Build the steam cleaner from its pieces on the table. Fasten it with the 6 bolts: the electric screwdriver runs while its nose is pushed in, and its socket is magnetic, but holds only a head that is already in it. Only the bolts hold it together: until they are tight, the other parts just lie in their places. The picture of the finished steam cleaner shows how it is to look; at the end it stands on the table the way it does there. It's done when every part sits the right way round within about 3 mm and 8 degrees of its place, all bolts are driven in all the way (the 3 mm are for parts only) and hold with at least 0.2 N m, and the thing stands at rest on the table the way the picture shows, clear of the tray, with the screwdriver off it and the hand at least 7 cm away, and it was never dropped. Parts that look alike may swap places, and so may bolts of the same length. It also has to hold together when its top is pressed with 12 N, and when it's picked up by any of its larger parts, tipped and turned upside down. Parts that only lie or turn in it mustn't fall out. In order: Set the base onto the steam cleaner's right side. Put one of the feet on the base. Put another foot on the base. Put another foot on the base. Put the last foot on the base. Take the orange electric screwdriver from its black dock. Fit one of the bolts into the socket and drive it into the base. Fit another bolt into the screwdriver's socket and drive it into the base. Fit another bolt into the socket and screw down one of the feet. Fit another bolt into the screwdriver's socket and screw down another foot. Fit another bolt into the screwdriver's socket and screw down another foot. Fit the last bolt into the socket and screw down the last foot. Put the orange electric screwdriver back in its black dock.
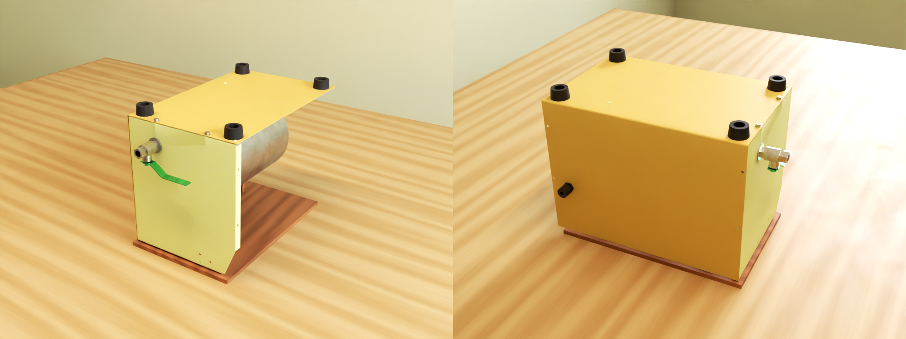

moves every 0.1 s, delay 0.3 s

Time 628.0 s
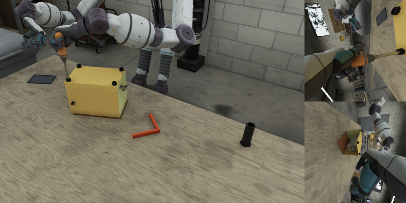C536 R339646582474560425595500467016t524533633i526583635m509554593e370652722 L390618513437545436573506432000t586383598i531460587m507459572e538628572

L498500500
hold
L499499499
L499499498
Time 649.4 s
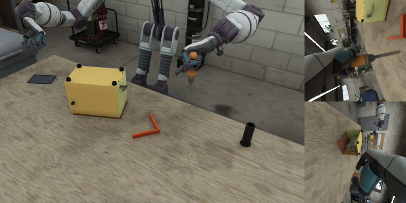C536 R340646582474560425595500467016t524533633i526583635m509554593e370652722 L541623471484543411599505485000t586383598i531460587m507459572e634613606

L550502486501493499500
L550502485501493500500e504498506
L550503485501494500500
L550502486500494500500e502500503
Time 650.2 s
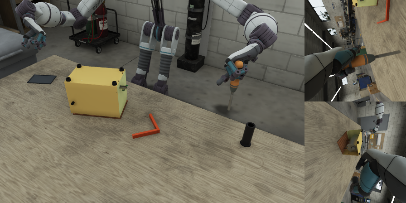C536 R340646582474560425595500467016t524533633i526583635m509554593e370652722 L585626458499543410600506502000t586383598i531460587m507459572e638614613

L534510490501495499500
L520516494
L508515497500498500500e497506500
L502510499
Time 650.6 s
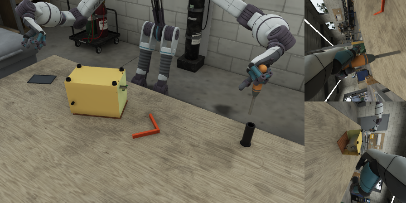C536 R340646582474560425595500467016t524533633i526583635m509554592e370651722 L606627452506543410599506510000t586383598i531460587m507459572e637614612

L499505501
hold
hold
hold
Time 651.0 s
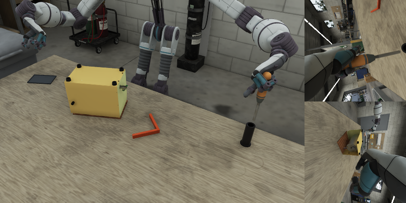C536 R340646582474560425595500467016t524533633i526583635m509554593e370652722 L610633450508543410599506512000t586383598i531460587m507459572e635617611

hold
L500499500501500500500
hold
L500499501
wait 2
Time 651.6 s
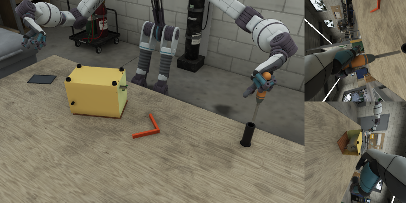C536 R340646582474560425595500467016t524533633i526583635m509554593e370652722 L610634450509543410599506512000t586383598i531460587m507459572e635617612

L499501501
L499504501
L499509502
L499515502501500501500
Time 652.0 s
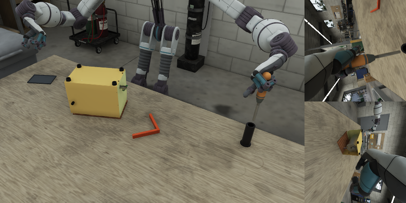C536 R340646582474560425595500467016t524533633i526583635m509554593e370652722 L610634450509543410599506512000t586383598i531460587m507459572e635617612

L499522502
L500526501501500500500e494512501
L500529501
L500530501
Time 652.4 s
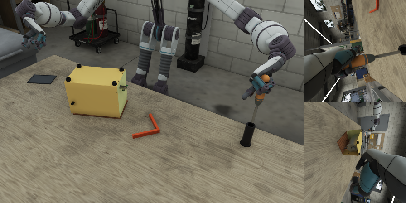C536 R340646582474560425595500467016t524533633i526583635m509554592e370652722 L609638451508544410599506512000t586383598i531460587m507459572e634620612

L500529501
L499530500e489513499
L499527500
L499519501
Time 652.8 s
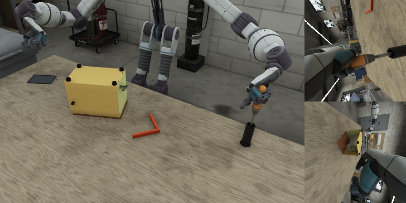C536 R340646582474560425595500467016t524533633i526583635m509554593e370652722 L609650451508544410599506512000t586383598i531460587m507459572e630627613

L499512501
hold
hold
L500499501
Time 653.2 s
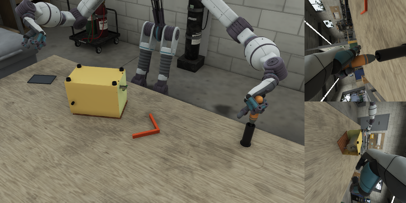C536 R340646582474560425594500467016t524533633i526583635m509554592e370652722 L609663451508544410599506512000t586383598i531460587m507459572e625633613

hold
hold
hold
L500500500
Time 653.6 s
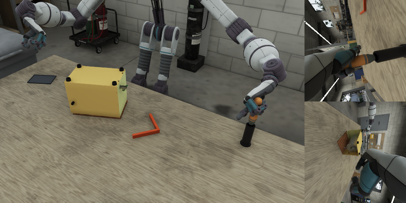C536 R340646582474560425595500467016t524533633i526583635m509554592e370652722 L609663451509544410599506512000t586383598i531460587m507459572e625633613

L500502500
L500503501
L500503501
L500503500
L500504500
L500504501
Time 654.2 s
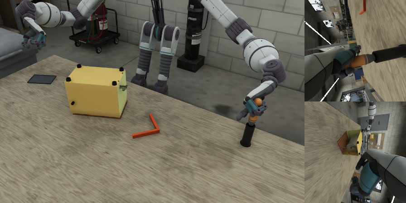C536 R340646582474560425595500467016t524533633i526583635m509554592e370652722 L609664451509544410599506512000t586383598i531460587m507459572e625634613

L500503500
L500503500
L500503500
hold
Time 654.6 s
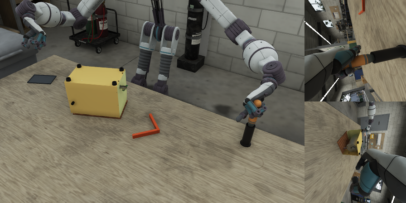C536 R340646582474560425595500467016t524533633i526583635m509554592e370652722 L609666451508544410599506512000t586383598i531460587m507459572e624635612

L500501500
hold
L500500500
hold
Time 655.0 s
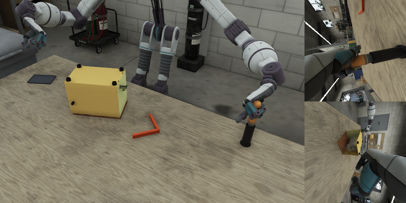C536 R339646582474560425595500467016t524533633i526583635m509554592e370652722 L609667451509544411599506512000t586383598i531460587m507459572e623635612

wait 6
L500501500499500500500i500499498m500496498
Li500486520m500491526
L500500502i501460535m500467553
L499500504t498499500i502444537m500442555
L497498508i502452518m500446533
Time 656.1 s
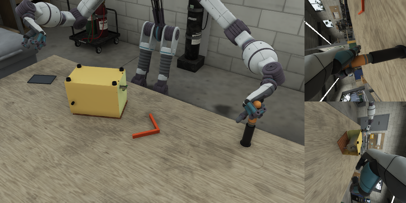C536 R340646582474560425595500467016t524533633i526583635m509554592e370652721 L609667451509544410599506513000t585383598i531458593m507458579e623635612

L497494511i501475507m500471512
L496492514m500488504
L493491516499500500500i500499501
L490490520i500501500
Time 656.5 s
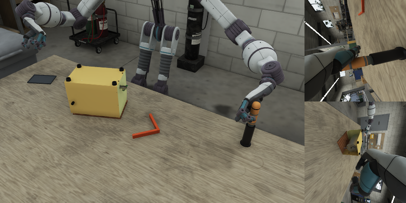C536 R339646582474560425595500467016t524533633i526583635m509554593e370652722 L608667454509544410599506512000t583382598i533402628m507401635e624635614

L489488525
L489486529
L489484531e523489529
L490485528
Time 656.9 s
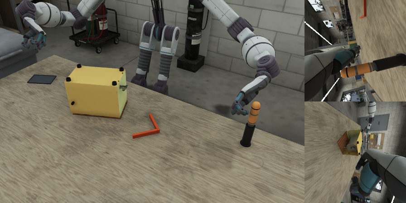C536 R340646582474560425595500467016t524533633i526583635m509554593e370652722 L605662462509543410599506513000t583382598i533399630m507395637e630635622

L493488521
L496494513
L498498505
L499500501
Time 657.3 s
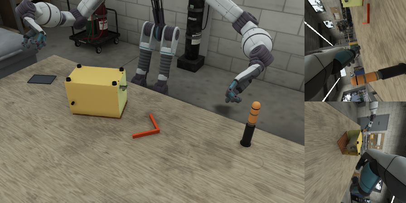C536 R340646582474560424595500467016t524533633i526583635m509554592e370652722 L601656474509543410599506513000t583382598i533399630m507395637e640631634

hold
hold
hold
hold
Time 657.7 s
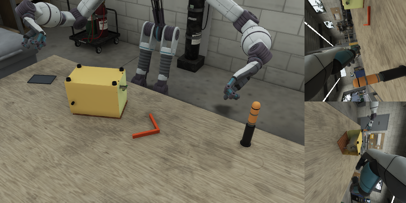C536 R339646582474560425595500467016t524533633i526583635m509554592e370652722 L600655476509543410599506513000t583382598i533399630m507395637e642630637

hold
hold
hold
hold
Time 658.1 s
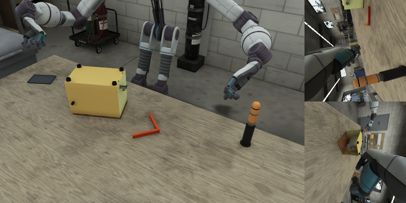C536 R340646582474560425595500467016t524533633i526583635m509554592e370652722 L600655477509543410599506512000t583382598i533399630m507395637e642630637

hold
hold
hold
hold
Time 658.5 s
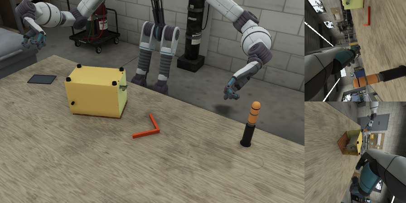C536 R340646582474560425595500467016t524533633i526583635m509554592e370652722 L600655476509543410599506512000t583382598i533399630m507395637e642630637

done
